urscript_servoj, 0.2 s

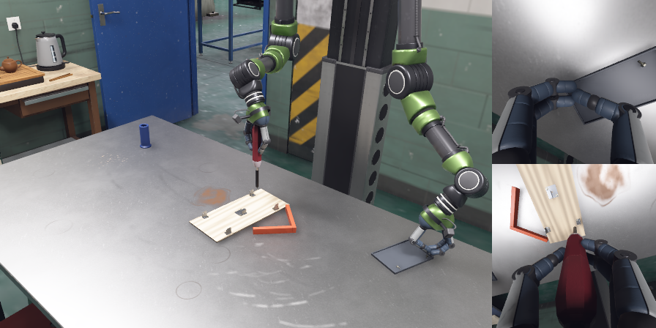R joints -17 -15 108 36 -73 118, 367 -65 195, -1 3 -100, -26 -96 -2, 19, tips 0 -18 145, 12 19 146, -12 17 145. L joints 67 6 56 37 -82 50, 281 502 21, 5 4 -100, 65 -76 1, 0, tips 0 6 127, 12 -5 129, -12 -5 129. Torso joints 827. Base. Camera 1408 800 836, -67 -59 -46, -67 75 2
servoj([-0.2933, -0.2626, 1.8864, 0.6342, -1.2689, 2.0542]) # right
rq_move(217) # right
set_thumb([0.000, -0.018, 0.145]) # right
set_index([0.012, 0.019, 0.146]) # right
set_middle([-0.012, 0.017, 0.145]) # right
servoj([1.1617, 0.0972, 0.9814, 0.6535, -1.4233, 0.8743]) # left
rq_move(255) # left
set_thumb([0.000, 0.006, 0.127]) # left
set_index([0.012, -0.005, 0.129]) # left
set_middle([-0.012, -0.005, 0.129]) # left
set_torso([0.827])
set_base([0.000, 0.000, 0.0000])

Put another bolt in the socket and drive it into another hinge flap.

servoj([-0.2880, -0.2717, 1.8708, 0.6246, -1.2551, 2.0248]) # right
rq_move(247) # right
set_thumb([0.000, 0.000, 0.137]) # right
set_index([0.012, 0.001, 0.139]) # right
set_middle([-0.012, 0.001, 0.139]) # right
servoj([1.1660, 0.1272, 0.9207, 0.6396, -1.3822, 0.8803]) # left
set_thumb([0.000, 0.005, 0.127]) # left
set_index([0.012, -0.004, 0.129]) # left
set_middle([-0.012, -0.004, 0.129]) # left
set_base([0.000, 0.000, -0.0002])
